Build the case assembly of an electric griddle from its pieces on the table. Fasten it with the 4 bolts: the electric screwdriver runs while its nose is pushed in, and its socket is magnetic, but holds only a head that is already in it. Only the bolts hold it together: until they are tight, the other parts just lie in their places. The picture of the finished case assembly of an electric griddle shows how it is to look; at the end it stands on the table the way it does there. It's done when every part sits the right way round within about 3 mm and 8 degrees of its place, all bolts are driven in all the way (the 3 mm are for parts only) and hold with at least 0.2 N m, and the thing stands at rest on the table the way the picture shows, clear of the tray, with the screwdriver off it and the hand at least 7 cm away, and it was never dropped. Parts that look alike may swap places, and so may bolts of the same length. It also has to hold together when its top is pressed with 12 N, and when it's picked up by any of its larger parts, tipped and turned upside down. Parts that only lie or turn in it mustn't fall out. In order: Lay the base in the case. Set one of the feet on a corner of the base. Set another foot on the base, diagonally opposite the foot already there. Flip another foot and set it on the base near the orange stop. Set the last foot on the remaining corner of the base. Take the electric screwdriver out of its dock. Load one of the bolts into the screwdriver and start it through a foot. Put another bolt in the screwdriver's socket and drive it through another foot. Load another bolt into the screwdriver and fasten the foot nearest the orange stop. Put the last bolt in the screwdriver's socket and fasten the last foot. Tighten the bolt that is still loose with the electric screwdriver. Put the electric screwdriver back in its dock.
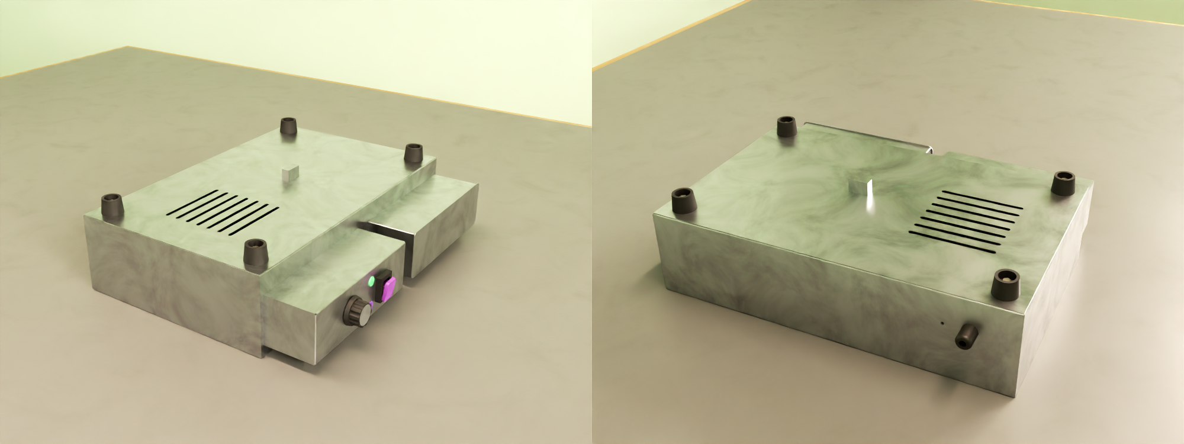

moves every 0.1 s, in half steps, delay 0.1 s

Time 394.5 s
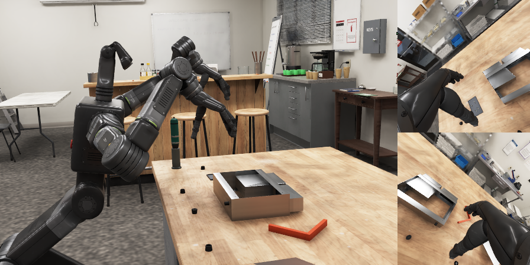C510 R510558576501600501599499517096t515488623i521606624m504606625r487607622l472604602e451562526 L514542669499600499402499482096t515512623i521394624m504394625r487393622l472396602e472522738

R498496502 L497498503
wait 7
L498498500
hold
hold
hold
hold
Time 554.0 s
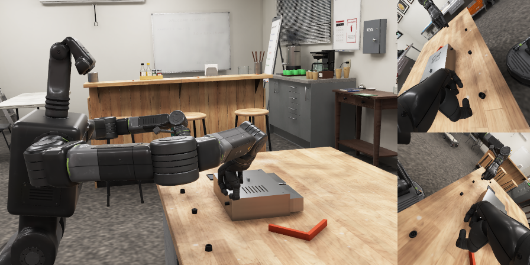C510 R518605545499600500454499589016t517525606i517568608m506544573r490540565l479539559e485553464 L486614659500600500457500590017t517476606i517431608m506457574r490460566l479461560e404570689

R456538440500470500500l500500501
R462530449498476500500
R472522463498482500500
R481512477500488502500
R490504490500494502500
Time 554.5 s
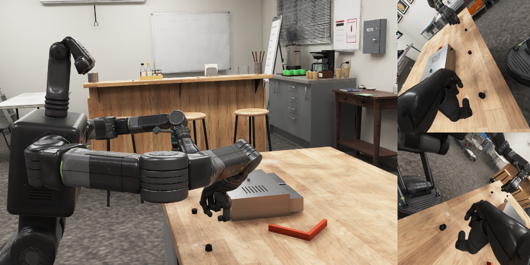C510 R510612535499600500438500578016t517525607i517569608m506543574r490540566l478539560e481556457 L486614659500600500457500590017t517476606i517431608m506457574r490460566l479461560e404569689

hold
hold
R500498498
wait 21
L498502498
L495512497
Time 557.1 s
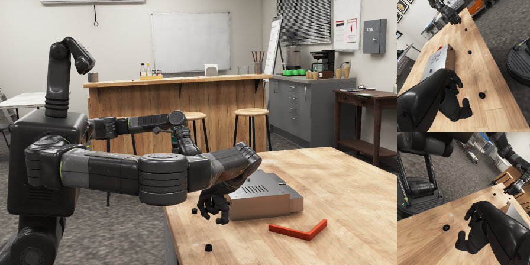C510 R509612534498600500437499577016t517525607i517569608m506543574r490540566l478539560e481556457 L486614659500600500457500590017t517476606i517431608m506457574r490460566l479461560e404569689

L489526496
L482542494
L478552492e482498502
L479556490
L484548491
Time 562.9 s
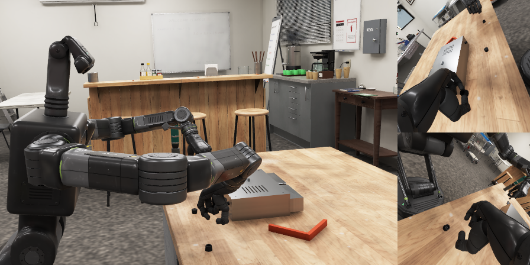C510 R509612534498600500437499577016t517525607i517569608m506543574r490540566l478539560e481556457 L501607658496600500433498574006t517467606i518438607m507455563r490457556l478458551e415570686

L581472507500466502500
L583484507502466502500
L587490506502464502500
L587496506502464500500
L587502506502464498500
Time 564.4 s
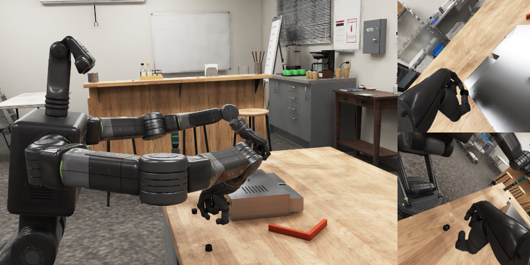C510 R509612534498600500437499577016t517525607i517569608m506543574r490540566l478539560e481556457 L556607662499600500400499508006t517467606i518438607m507455563r490457556l478458551e456565659

hold
L498502498
hold
hold
hold
hold
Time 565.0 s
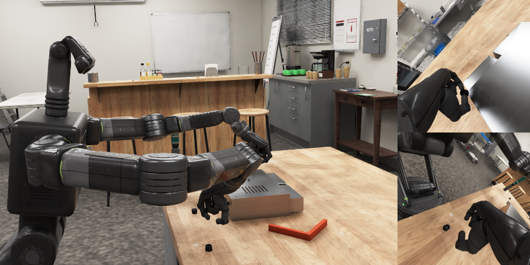C510 R509612534498600500437499577016t517525607i517569608m506543574r490540566l478539560e481556457 L556608662499600500400499508006t517467606i518438607m507455563r490457556l478458551e456566659

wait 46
Lt501495498
hold
hold
hold
hold
hold
hold
hold
hold
hold
hold
hold
hold
hold
hold
hold
hold
hold
hold
hold
hold
hold
hold
hold
hold
hold
hold
Li501506497
hold
hold
hold
hold
hold
hold
hold
hold
hold
hold
hold
hold
hold
hold
hold
hold
hold
hold
hold
hold
hold
hold
hold
hold
L497500495t500495498
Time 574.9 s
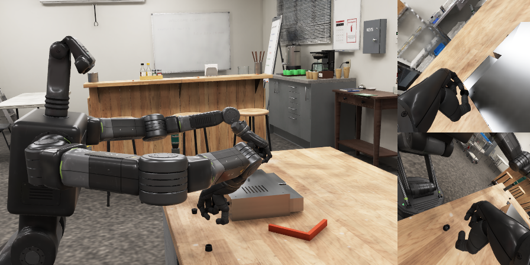C510 R509612534498600500437499577016t517525607i517569608m506543574r490540566l478539560e481556457 L556608662499600500400499508006t518467606i518439607m507455563r490457556l478458551e456566659

L496504491
L495510487
L494512483
L496510482
L497506486
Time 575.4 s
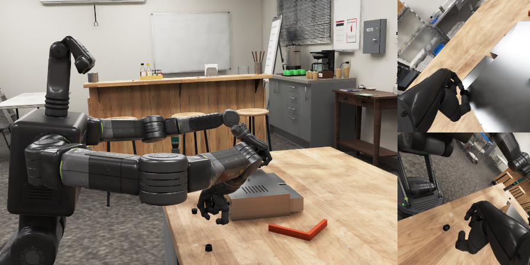C510 R509612534498600500437499577016t517525607i517569608m506543574r490540566l478539560e481556457 L556611659499600500400499508006t517467606i518439607m507455563r490457556l478458551e455568660

L496502493
hold
hold
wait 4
L498500498
L500502498
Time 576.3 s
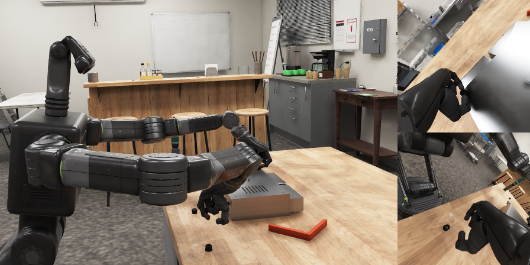C510 R509612534498600500437499577016t517525607i517569608m506543574r490540566l478539560e481556457 L555612658499600500400499508006t517467606i518439607m507455563r490457556l478458551e455568660

L500502498
L498502498
L496502501
L496502501
L498502500
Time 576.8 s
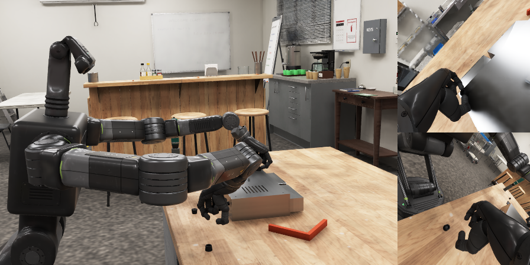C510 R509612534498600500437499577016t517525607i517569608m506543574r490540566l478539560e481556457 L556613658499600500400499508006t517467606i518439607m507455563r490457556l478458551e455569660

L498502498
L498498498
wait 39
Li501505498
Lt500498499i500502499
Lt500501500i500499500
hold
Lt500502501i500498500
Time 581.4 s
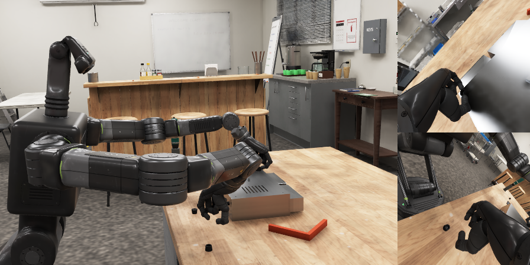C510 R509612534498600500437499577016t517525607i517569608m506543574r490540566l478539560e481556457 L556613658499600500400499508007t517468606i518438607m507455563r490457556l478458551e455569660

Lt500503501i500497500
Lt500505500i500495500m500500501
L498496498t500506499i499495500m500501505r500501502l501502503
Lt500504500i499496500m500502507r500502506l501502506
Lm500501507r500501504l500501504
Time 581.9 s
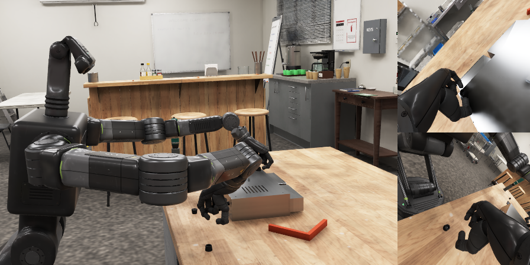C510 R509612534498600500437499577016t517525607i517569608m506543574r490540566l478539560e481556457 L556613658499600500400499508016t517475606i517431607m507457569r490459560l479460555e455569660

Lm500500506r500503504l500501502
Lr500502504l500500502
hold
Lm500500501l500500502
Lr500499501l500500502
L498494500r500499501
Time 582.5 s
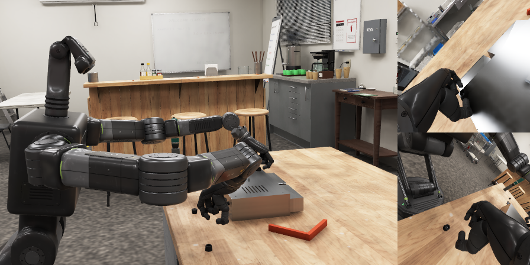C510 R509612534498600500437499577016t517525607i517569608m506543574r490540566l478539560e481556457 L556613658499600500400499508017t517476607i517431607m507456574r490460565l479461559e455569660

L498488500r500499501l500500501
L497474503r500500501
L497462505
L499448513
L499442516498500500500
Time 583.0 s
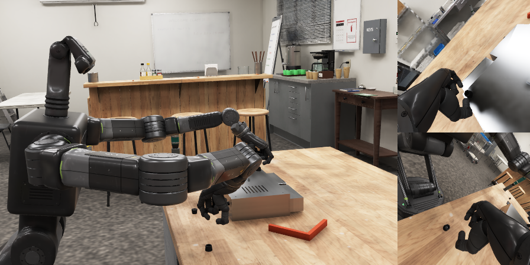C510 R509612534498600500437499577016t517525607i517569608m506543574r490540566l478539560e481556457 L556607660499600500400499508017t517476607i517431607m507456574r490460566l479461559e455566660

L500446518
L497460515
L498478509
hold
L498496498
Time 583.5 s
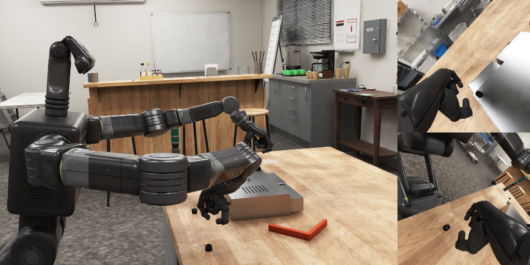C510 R509612534498600500437499577016t517525607i517569608m506543574r490540566l478539560e481556457 L556598663499600499400499508017t517476607i517431607m507456574r490460566l479461559e457561659

hold
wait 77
R498502498
R495512495
R490528492
R485546489
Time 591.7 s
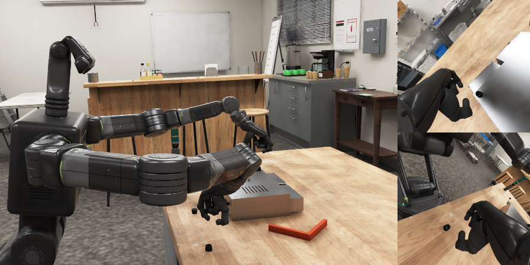C510 R509615533498600500437499577016t517525607i517569608m506543574r490540566l478539560e481557456 L556598663499600499400499508017t517476607i517431607m507456574r490460566l479461559e456561659

R483556487
R483558487
R487550488e495518495
R492538493
R497526497
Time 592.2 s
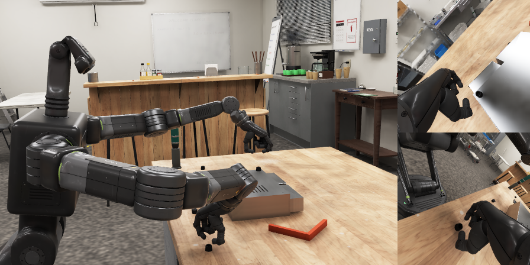C510 R506628530498600500436499577016t517525607i517569608m506543574r490540566l478539560e479563454 L556598663499600499400499508017t517476607i517431607m507456574r490460566l479461559e456561659

R498518498
R498508500
hold
hold
hold
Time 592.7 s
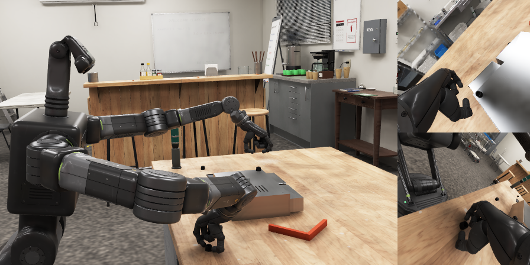C510 R506631531498600500437499577016t517525607i517569608m506543574r490540566l478539560e479564454 L556598663499600499400499508017t517476607i517431607m507456574r490460566l479461559e456561659

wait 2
Rt500501500i500499500
Rt501506500i501494500
Rt501510500i501492500
Rt500502499i500498499m500500499l501500499
Rt500503498i500497498m500500497r500501498l501500497
Rt500504497i501496497r500500497
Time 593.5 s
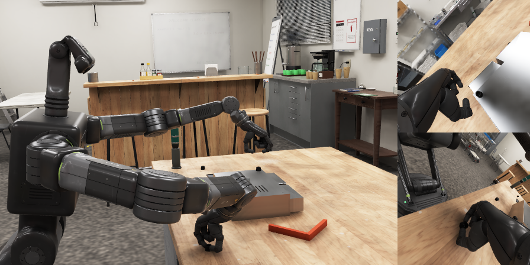C510 R506631531498600500437499577006t518532605i518563607m506543572r490540564l479539558e479564454 L556598663499600499400499508017t517476607i517431607m507456574r490460566l479461559e456561659

Rm500500497r500500497l501500497
Rt501504499i501495499m500500497r500500497
Rm500500497r500500497l501501498
Rt500505499m500500497r500500497l500500498
Rt500506498i500494498m500500497r500501497l500500498
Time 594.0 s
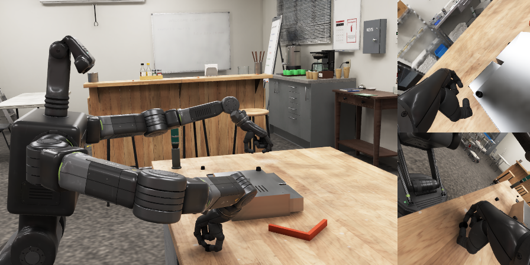C510 R506631531498600500437499577005t518532606i518562607m506543568r490540560l479540554e479564454 L556598663499600499400499508017t517476607i517431607m507456574r490460566l479461559e456561659

Rm500500497r500501497l500500498
Ri501494498m500500497l500501498
Rr500501498
Rm500501498l500501499
Rr500501499l500501499
Ri501494497m500501499r500501499l500501499
Rr499501499
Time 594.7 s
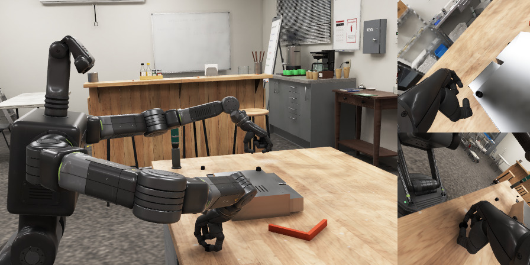C510 R506631531498600500437499577005t518533606i518562607m506545563r490543556l478542551e479564454 L556598663499600499400499508017t517476607i517431607m507456574r490460566l479461559e457561658

Rr499501499
hold
Rr500501500
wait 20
R500498498
R500494498 L495494497
R500486502 L488492490
R502474508500502500500 L477492480500502500500
R506466517500506498500 L462498467500504500500
R515460530500512498500 L450504456500506500500
